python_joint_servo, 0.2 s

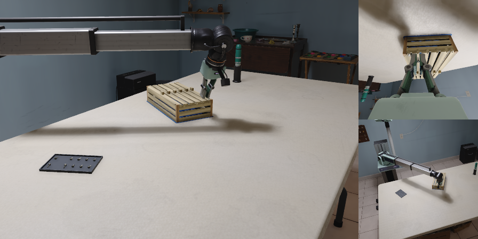R joints -36 90 286 286 22 -101 -112, 796 659 104, -37 18 -91, -49 -87 2, 6. Torso joints 580. Base. Camera 1403 -390 449, -53 77 -35, 82 57 -1
arm.servo_j([-0.637, 1.572, 0.286, 0.286, 0.379, -1.762, -1.956])
arm.gripper.move(0.006)
torso.move(0.580)
base.move(0.000, 0.000, 0.000)

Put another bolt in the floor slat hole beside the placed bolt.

arm.servo_j([-0.635, 1.565, 0.286, 0.286, 0.387, -1.755, -1.960])
arm.gripper.move(0.000)
